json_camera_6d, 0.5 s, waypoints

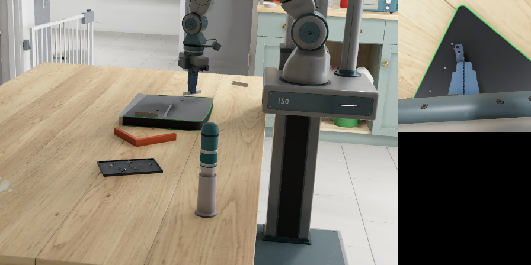R -23 -143 2220, -4 95 30, 58 26 -77, 0. Base. Camera 581, 4 -96 -29
{"arm": {"position": [-0.023, -0.143, 2.220], "rotation": [0.816, -0.137, 0.562, 0.577, 0.265, -0.773], "gripper": 0.000}, "base": [0.000, 0.000, 0.000]}

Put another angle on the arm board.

{"arm": {"position": [-0.024, -0.139, 2.223], "rotation": [0.816, -0.137, 0.562, 0.577, 0.265, -0.773], "gripper": 0.000}, "base": [0.000, 0.000, 0.000]}
